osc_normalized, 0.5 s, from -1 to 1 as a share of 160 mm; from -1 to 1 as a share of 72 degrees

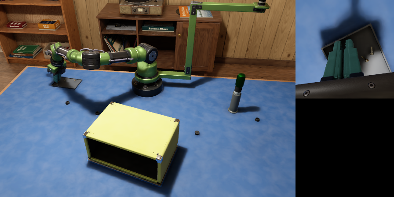R 6 -521 27, -14 -30 -94, -92 38 1, 6. Camera 1140 166 814, -78 -11 -61, -13 99 -1

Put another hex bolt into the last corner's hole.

[0.413, 0.233, 0.087, 0.175, 0.072, 0.496, 0.70]
